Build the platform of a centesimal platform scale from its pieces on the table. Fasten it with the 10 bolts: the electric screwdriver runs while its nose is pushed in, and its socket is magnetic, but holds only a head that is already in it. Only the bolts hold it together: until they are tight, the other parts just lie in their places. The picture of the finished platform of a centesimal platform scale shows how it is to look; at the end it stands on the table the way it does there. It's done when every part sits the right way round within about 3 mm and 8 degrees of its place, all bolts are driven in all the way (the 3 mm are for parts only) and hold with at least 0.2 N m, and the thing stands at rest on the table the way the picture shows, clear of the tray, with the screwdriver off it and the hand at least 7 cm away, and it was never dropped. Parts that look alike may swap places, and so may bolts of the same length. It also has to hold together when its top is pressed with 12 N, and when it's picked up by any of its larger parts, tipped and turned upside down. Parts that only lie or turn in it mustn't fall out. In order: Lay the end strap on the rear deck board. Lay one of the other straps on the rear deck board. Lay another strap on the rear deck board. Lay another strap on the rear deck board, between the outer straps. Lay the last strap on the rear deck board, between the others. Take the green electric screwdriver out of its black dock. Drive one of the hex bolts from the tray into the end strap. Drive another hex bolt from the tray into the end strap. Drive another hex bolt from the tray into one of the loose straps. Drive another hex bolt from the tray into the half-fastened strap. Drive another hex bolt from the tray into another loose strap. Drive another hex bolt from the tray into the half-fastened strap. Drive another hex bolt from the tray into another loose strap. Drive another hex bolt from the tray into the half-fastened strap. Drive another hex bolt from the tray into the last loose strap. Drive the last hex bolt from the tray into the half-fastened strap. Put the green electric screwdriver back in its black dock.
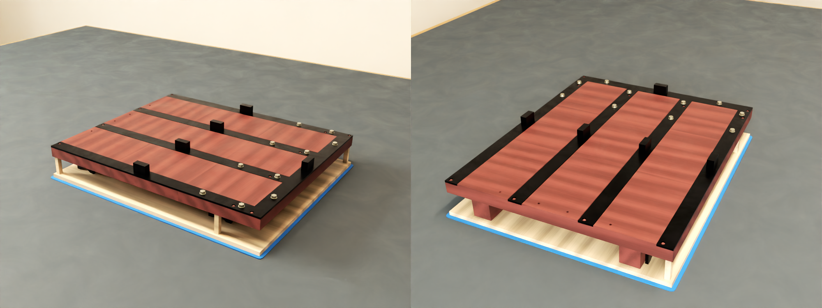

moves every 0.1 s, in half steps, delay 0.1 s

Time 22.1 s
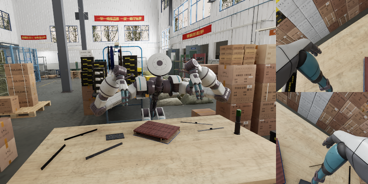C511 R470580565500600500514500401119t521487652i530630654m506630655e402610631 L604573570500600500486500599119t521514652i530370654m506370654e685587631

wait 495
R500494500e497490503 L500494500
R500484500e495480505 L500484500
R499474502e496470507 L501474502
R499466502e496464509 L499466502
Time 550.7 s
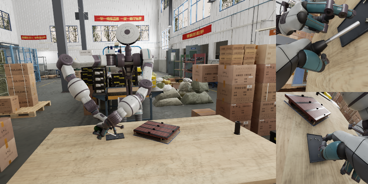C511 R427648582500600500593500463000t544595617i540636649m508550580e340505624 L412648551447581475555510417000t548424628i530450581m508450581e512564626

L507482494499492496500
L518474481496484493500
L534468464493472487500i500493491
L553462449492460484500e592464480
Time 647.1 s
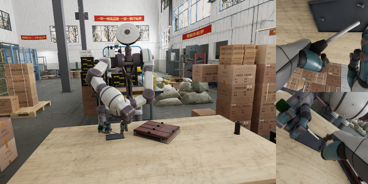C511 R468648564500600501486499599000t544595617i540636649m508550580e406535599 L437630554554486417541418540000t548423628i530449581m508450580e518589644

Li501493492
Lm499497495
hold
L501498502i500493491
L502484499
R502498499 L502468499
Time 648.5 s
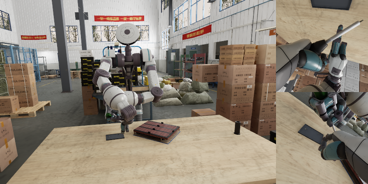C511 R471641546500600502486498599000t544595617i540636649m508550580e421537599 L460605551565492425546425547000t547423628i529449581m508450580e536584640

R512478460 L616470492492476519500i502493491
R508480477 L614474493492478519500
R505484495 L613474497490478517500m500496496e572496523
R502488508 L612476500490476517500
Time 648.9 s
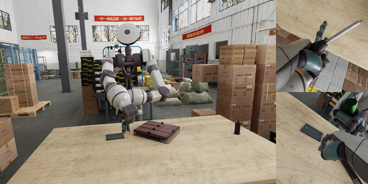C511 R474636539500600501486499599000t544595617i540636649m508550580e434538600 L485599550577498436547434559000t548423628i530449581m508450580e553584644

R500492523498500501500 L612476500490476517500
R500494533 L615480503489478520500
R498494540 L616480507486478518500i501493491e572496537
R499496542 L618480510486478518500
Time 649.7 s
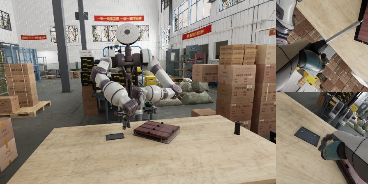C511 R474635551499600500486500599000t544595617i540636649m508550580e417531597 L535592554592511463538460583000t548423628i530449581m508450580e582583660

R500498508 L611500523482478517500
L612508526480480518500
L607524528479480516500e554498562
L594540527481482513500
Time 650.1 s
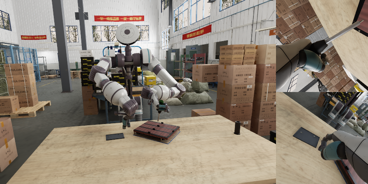C511 R474635553500600500486500599000t544595617i540636649m508550580e415529597 L559593560595518476528477593000t547423628i529449581m508450580e595583672

L563558521488488509500
L532566510495494505500i501493491
L509554504
R498500499 L501538502
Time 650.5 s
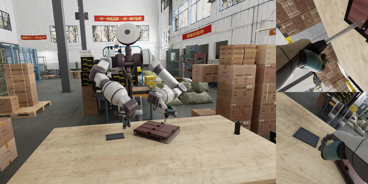C511 R474634553500600500486500599000t544595617i540636649m508550580e415529597 L571604563596522482521486597000t547423628i529449581m508450580e600584682

L498526501m499497496
L500520500e501502502
L501512502499500502500
L500504500
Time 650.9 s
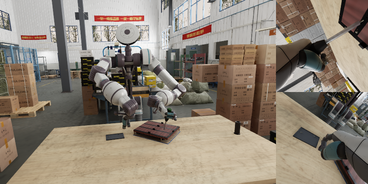C511 R473635553500600500486500599000t544595617i540636649m508550580e415529597 L571611563596521482521486597000t547423628i530449581m507450580e599586683

Li502493491
L498498501m501496496
hold
hold
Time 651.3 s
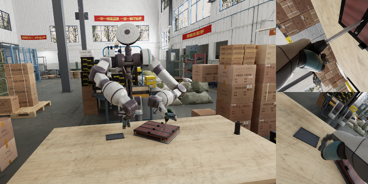C511 R473634553500600500486500599000t544595617i540636649m508550580e415529597 L571611563596521482521487597000t548423628i530449581m507450580e599586683

hold
hold
Li501493491
hold
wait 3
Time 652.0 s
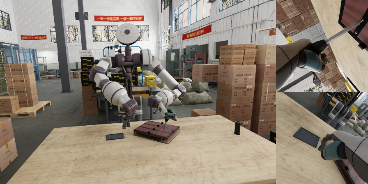C511 R473635553500600500486500599000t544595617i540636649m508550580e415529597 L571611564596521482521487597000t548423628i530449581m508450580e599586683

hold
hold
Li500493491
Lm499496496
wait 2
Li501493491
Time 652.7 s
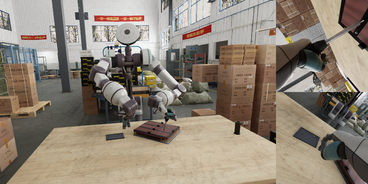C511 R473635553500600500486500599000t544595617i540636649m508550580e415529597 L571611564596521482521487597000t547423628i529449581m507450580e599586683

hold
hold
Lm501497496
hold
hold
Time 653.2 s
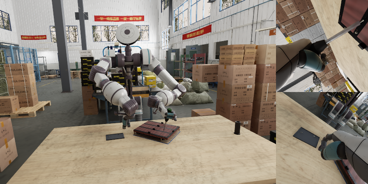C511 R473635553500600500486500599000t544595617i540636649m508550580e415529597 L571611564596521482521487597000t547423628i529449581m507450580e599586683

Li502493491
hold
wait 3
Li501493491
hold
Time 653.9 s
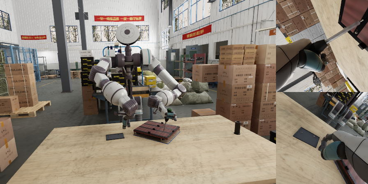C511 R473635553500600500486500599000t544595617i540636649m508550580e415529597 L571611564596521482521487597000t548423628i530449581m508450580e599586683

hold
Lm500496496
hold
hold
hold
Li500493491
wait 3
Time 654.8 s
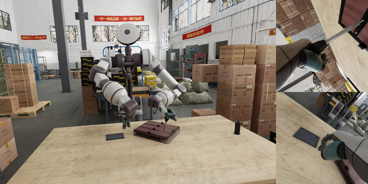C511 R473635553500600500486500599000t544595617i540636649m508550580e415529597 L571611564596521482521487597000t547423628i529449581m508450580e599586683

L500500500i501493491
L501502502
L501504504m499496496
L501506502
L499508502
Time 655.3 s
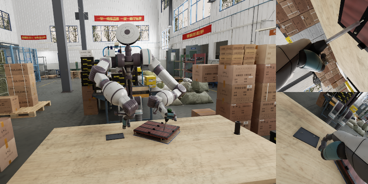C511 R473635553500600500486500599000t544595617i540636649m508550580e415529597 L571612564596521482521487597000t547423628i530449581m508450580e599586684

L498506501
L498504501
L499502498m501496496
L501502498i502493491
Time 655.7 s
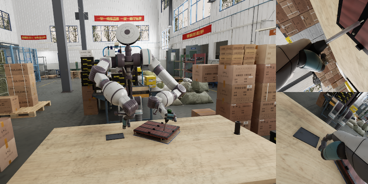C511 R473635553500600500486500599000t544595617i540636649m508550580e415529597 L571613564596521482521487597000t547423628i529449581m507450580e599587684

hold
L503500497
L503500497m500497496
L501498498498500499500
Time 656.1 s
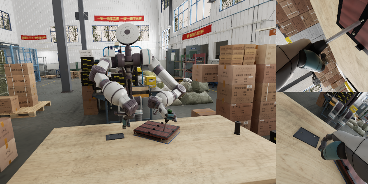C511 R473635553500600500486500599000t544595617i540636649m508550580e415529597 L572613563596522482522486597000t548423628i530449581m508450581e599587684

L494492508490500494500i501493491
L486488518485500489500
L481488523482500488500
L480488526482500486500
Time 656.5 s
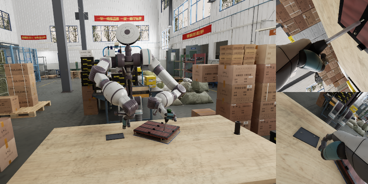C511 R473635553500600500486500599000t544595617i540636649m508550580e415529597 L571612565597518481521491597000t548423628i530449581m508450580e599587685

L478490526481500484500e495506505
L479488524481500484500
L481490523482500486500
L483494523484500488500
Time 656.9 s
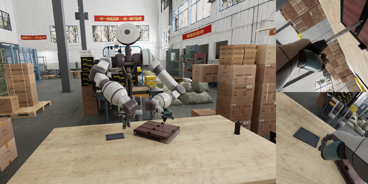C511 R473634553500600500486500599000t544595617i540636649m508550580e415529597 L567609569598507479521501598000t548423628i530449581m508450580e598589687

L489496515
hold
hold
hold
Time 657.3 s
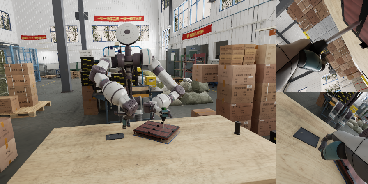C511 R473634553500600500486500599000t544595617i540636649m508550580e415529597 L564608573598498479521508597000t548423628i530449581m508450580e597590688

hold
L500500500
L500504500i500493491
L500508500
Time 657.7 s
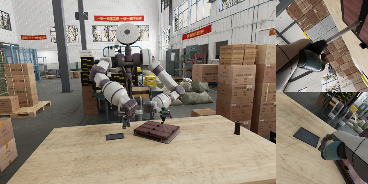C511 R473634553500600500486500599000t544595617i540636649m508550580e415529597 L564608573598498479521508597000t548423628i530449581m508450580e597590688

L500512500
L501512502i501493491
hold
L500508500
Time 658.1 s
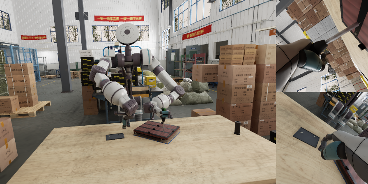C511 R473635553500600500486500599000t544595617i540636649m508550580e415529597 L564609573598499479521508597000t547423628i529449581m508450580e596591688

hold
L500508500
hold
L498508501
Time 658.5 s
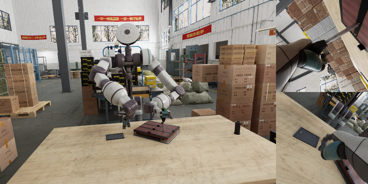C511 R473635553500600500486500599000t544595617i540636649m508550580e415530597 L564610573598500479521508597000t547423628i529449581m507450580e596591688

L498508501i502493491
hold
L500508500m500496496
L498510501
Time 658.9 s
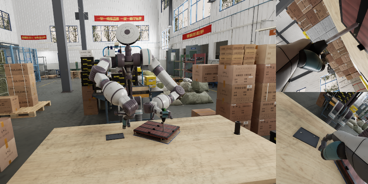C511 R473635553500600500486500599000t544595617i540636649m508550580e415529597 L564610573598500479521508597000t547423628i530449581m507450580e596591688

hold
hold
hold
hold
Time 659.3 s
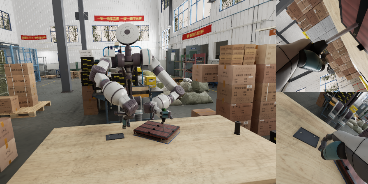C511 R473635553500600500486500599000t544595617i540636649m508550580e415530597 L564610573598500479521508597000t547423628i530449581m507450580e596591688

hold
hold
L498510501
hold
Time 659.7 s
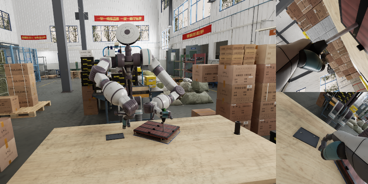C511 R473635553500600500486500599000t544595617i540636649m508550580e415529597 L564610573598500479521508597000t547423628i530449581m507450580e596591688

hold
hold
Li501493491m501496496
hold
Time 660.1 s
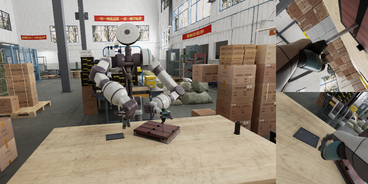C511 R473634553500600500486500599000t544595617i540636649m508550580e415529597 L564610573598500479521508597000t547423628i530449581m507450580e596591688

L498510501
hold
hold
hold
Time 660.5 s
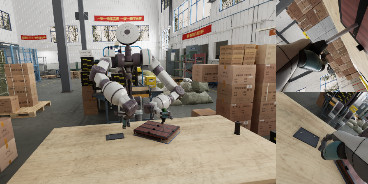C511 R473634553500600500486500599000t544595617i540636649m508550580e415529597 L564610573598500479521508597000t547423628i530449581m508450580e596591688

L500510500499498496500m500496496
L500512500
hold
L499510502
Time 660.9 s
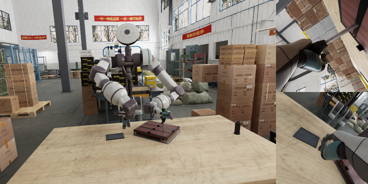C511 R473634553500600500486500599000t544595617i540636649m508550580e415529597 L564611573598500480520508598000t547423628i530449581m508450580e596591688

hold
hold
hold
hold
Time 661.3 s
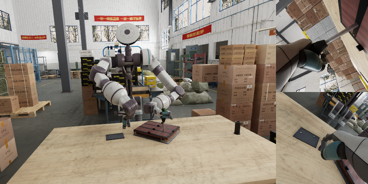C511 R473634553500600500486500599000t544595617i540636649m508550580e415529597 L564611573598500479521508597000t547423628i530449581m508450580e596591688

Le320664659
hold
Li502493491
Li502493491
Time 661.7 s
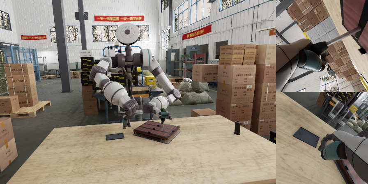C511 R474635553499600500486500599000t544595617i540636649m508550580e415530597 L562610571598500478522508597000t547423628i529450582m507450580e584604698

hold
L501512498
hold
Lm500495495
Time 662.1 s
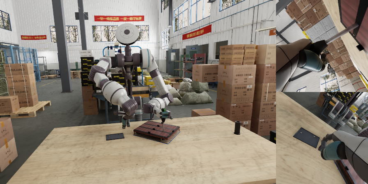C511 R473634553500600500486500599000t544595617i540636649m508550580e415529597 L564610573598499480520508598000t548424628i530450581m508451581e573612708

hold
hold
Li501492491
Lm500494495
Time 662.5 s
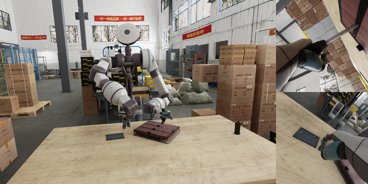C511 R473634553500600500486500599000t544595617i540636649m508550580e415529597 L564611573598500480520508598000t548424628i530450581m508451581e573612708

Li501493492
hold
hold
hold
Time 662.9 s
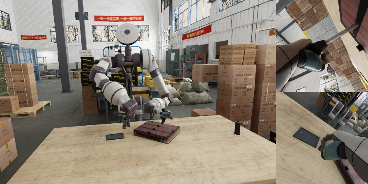C511 R473634553500600500486500599000t544595617i540636649m508550580e415529597 L564611573598500480520509598000t548424628i530450581m508450581e573612708

hold
hold
hold
hold
hold
hold
Lm500494494
Li502492492
Lm500493494
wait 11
Li501492493
L500506500
L500488500
R500500500 L501468498502498499500
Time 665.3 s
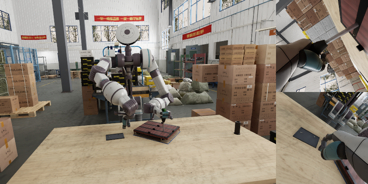C511 R473634553500600500486500599000t544595617i540636649m508550580e415529597 L564610573598500479520508598000t548423628i530450582m508450581e573612708

L495456497504494509500
L482452501505488519500
L454472508507484525500
L431490512508484529500i501493492
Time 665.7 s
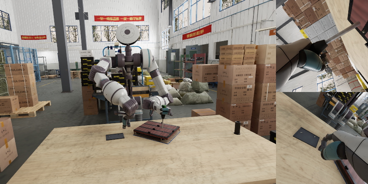C511 R474634553500600500486500599000t544595617i540636649m508550580e414529597 L563603573598506484516507598000t548423628i530450582m508450581e570613705

L414502512508484529500m500493493e407522467
L410508513507484527500e412514465
L409516516505486528500e436504459
R501502502 L407522516505486528500e437504465
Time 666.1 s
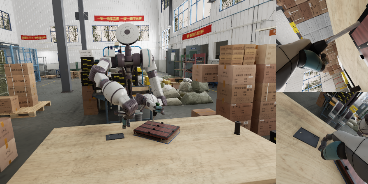C511 R473634553500600500486500599000t544595617i540636649m508550580e415529597 L547603576597526495504504600000t548423628i530450581m508450581e552617698

L407526516503486526500
L403528517503486526500
L404532519503486526500
R498502501 L404534519502486524500
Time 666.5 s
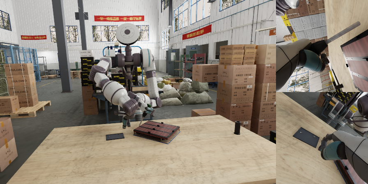C511 R474634553500600500486500599000t544595617i540636649m508550580e415529597 L527609580590543505494501600000t548423628i530450581m508450581e536618693

L402540519500486525500e419500498
R500502500 L400544520499486527500e454494481
L398548522499486527500e490488463
R500504500 L401556524499486527500e498486461
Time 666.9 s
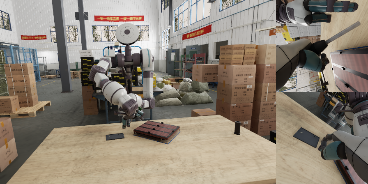C511 R473634553500600500486500599000t544595617i540636649m508550580e415529597 L506618584581558514484499599000t548423628i530450581m508450581e520618691

L402562521499486529500e497486464
L407566522497486530500e501484463
R498504501 L422572525497486528500m500492493e501492479
L442576523496488526500e495502503
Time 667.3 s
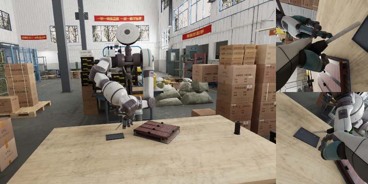C511 R473634553500600500486500599000t544595617i540636649m508550580e415529597 L485631589568571520475497597000t548423628i530450581m508450581e520615683

L468572519497490521500
L489556513498494517500
L498536507
L501524504
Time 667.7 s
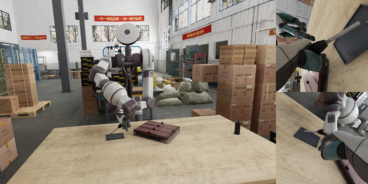C511 R473635552500600500486500599000t544595617i540636649m508550580e415529597 L476646593556579523469495595000t548423628i530450581m508450581e518616685

L501512502
hold
L500498500499500502500
hold
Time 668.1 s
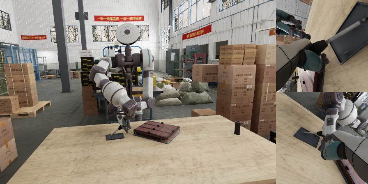C511 R473635552500600500486500599000t544595617i540636649m508550580e415529597 L476649594555580523469494595000t548423628i530450581m508450581e519617687

hold
hold
hold
Li501493491
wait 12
Lm500493492
hold
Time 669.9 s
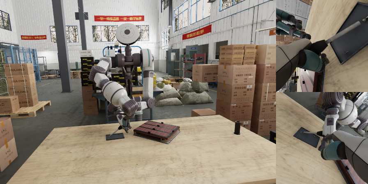C511 R473635552500600500486500599000t544595617i540636649m508550580e415529597 L476649594555581523469495595000t548423628i530450581m508450581e519617687

hold
hold
hold
hold
Li501493492m500492493
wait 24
L498500499e506496492
L495500497e510494483
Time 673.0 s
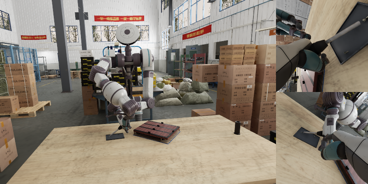C511 R473635552500600500486500599000t544595617i540636649m508550580e415530597 L476649594555581523469494595000t548423628i530450581m508450580e519617687

L493498496
L493500498
L493500498
L495500497
